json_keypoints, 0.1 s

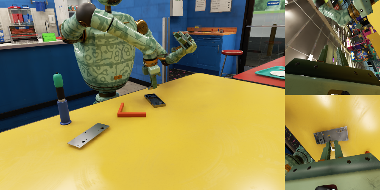R 503 -11 105, -11 25 -96, 90 -38 -20, 14. L 493 179 331, 29 -90 33, 76 1 -65, 29. Base. Camera 1205 -682 411, -72 61 -35, 65 76 -3
{"right": {"points": [516.1, -41.0, 220.4, 488.3, -4.7, 108.2, 518.7, -17.6, 101.5]}, "left": {"points": [458.4, 287.0, 290.9, 511.5, 179.3, 315.0, 474.2, 179.0, 346.5]}, "base": [0.0, 0.0, 0.000]}

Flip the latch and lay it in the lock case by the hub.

{"right": {"points": [516.1, -22.8, 183.0, 497.5, -6.6, 64.8, 522.3, -17.7, 62.5]}, "left": {"points": [458.6, 286.9, 290.6, 511.7, 179.3, 315.0, 474.2, 178.9, 346.2]}}
